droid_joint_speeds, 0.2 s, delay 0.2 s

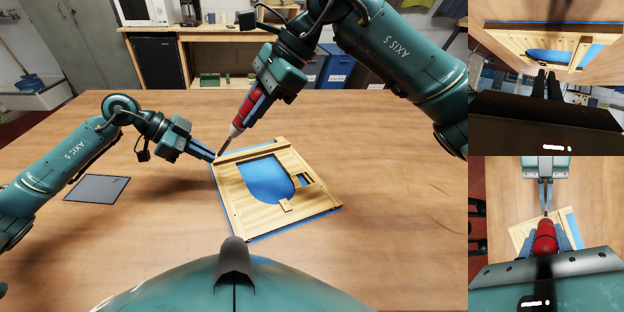R joints 89 31 -61 101 -76 90 -30, 432 -27 237, 0 49 -87, 97 20 11, 34. L joints 50 42 -41 110 -82 74 -36, 430 62 120, 0 -79 -62, 100 1 -1, 8. Torso joints 255. Base. Head 0 44. Camera 112 0 426, 72 0 -69, 0 -100 0

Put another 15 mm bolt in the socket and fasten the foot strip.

[0.25, -0.51, -0.31, -0.51, -0.17, 0.34, -0.13, 1.00, 0.11, 0.17, -0.04, -0.03, 0.08, 0.17, 0.83, 0.92, 0.000, 0.000, 0.000, 0.00, 0.00, 0.00]
